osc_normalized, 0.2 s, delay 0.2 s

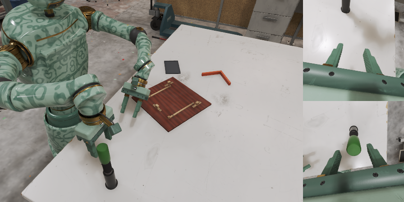R 629 -371 250, 2 0 -100, 0 -100 0, 62. L 572 -124 137, -1 -71 -71, -100 1 0, 50. Base. Camera 938 -657 792, -32 66 -68, 90 44 0

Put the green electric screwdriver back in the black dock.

[0.002, -0.001, 0.016, 0.000, 0.000, 0.000, -0.14, 0.000, 0.000, 0.000, 0.000, 0.000, 0.000, 0.10, 0.000, 0.000, 0.000]
